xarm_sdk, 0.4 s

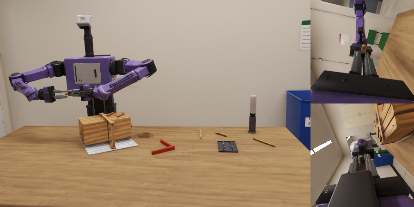R 487 -10 1034, 0 100 0, 0 0 -100, 23. L 452 11 1034, 0 -100 0, 0 0 -100, 11. Base. Camera 2069 773 1324, -97 -15 -21, -14 99 -4
right.set_servo_cartesian([487.4, -10.1, 1033.9, -90.0, 0.1, 0.1])
right.set_gripper_position(209)
left.set_servo_cartesian([451.9, 10.5, 1034.0, -90.1, -0.3, -179.9])
left.set_gripper_position(97)
base.move(0.0, 0.0, 0.0)

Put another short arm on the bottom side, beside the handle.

right.set_servo_cartesian([485.1, -54.3, 1032.8, -96.1, 0.1, 0.0])
right.set_gripper_position(250)
left.set_servo_cartesian([451.9, 11.8, 1033.6, -90.5, 0.3, -180.6])
left.set_gripper_position(0)
base.move(0.1, 0.0, 0.0)
